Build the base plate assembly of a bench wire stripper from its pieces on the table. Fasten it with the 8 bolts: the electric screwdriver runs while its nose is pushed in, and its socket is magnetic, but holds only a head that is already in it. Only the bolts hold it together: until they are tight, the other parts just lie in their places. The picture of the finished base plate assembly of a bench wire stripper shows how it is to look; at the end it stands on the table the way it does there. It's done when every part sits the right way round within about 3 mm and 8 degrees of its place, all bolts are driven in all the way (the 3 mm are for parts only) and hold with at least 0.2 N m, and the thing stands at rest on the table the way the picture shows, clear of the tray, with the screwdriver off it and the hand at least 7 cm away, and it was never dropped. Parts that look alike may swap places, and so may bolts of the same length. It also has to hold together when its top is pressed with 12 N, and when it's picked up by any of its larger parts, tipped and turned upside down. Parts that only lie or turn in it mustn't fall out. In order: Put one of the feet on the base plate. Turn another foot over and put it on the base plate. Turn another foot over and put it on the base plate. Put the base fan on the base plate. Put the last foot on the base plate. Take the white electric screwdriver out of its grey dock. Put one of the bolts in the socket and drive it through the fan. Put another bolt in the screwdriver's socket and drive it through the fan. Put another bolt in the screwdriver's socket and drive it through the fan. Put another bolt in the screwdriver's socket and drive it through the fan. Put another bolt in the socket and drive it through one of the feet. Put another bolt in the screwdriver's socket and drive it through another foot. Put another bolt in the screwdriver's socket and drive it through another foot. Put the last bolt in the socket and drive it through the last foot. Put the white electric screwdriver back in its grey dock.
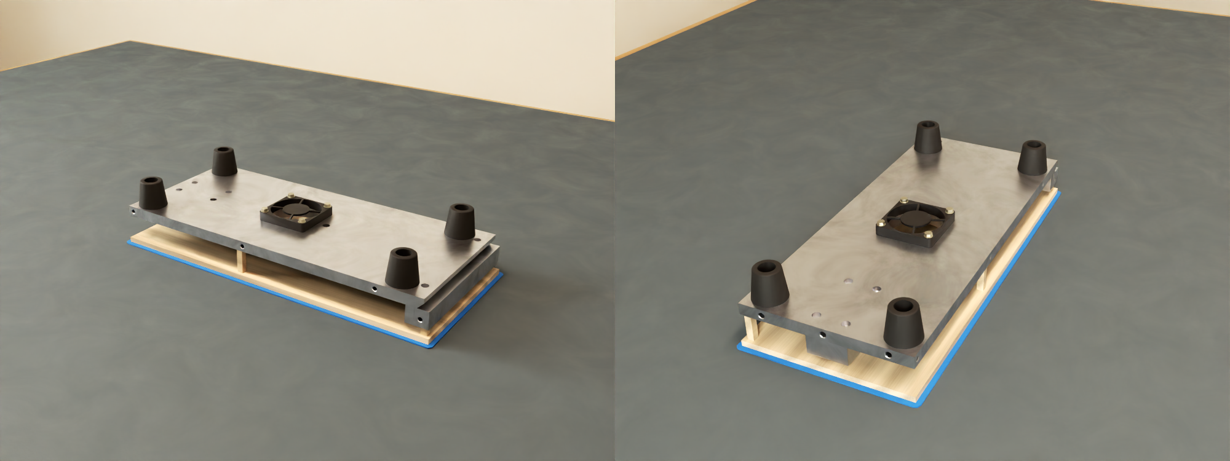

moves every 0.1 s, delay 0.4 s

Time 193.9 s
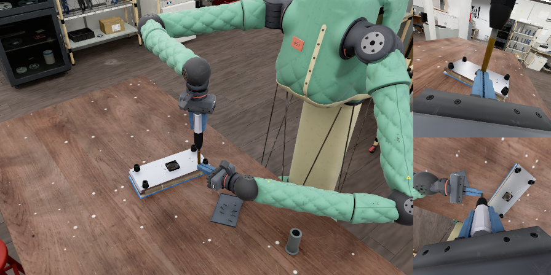C538 R490683494500600499404500527029e442637610 L490727494424513564565501576002e656714436

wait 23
L500499501500500500514
L500499501500500500510
hold
hold
hold
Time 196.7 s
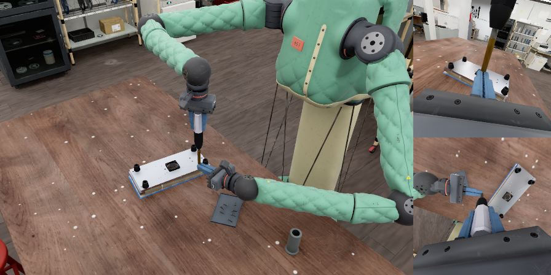C538 R490683494500600498404500527029e442637611 L490727494424513564565501576002e656714436

hold
L500498502
hold
hold
hold
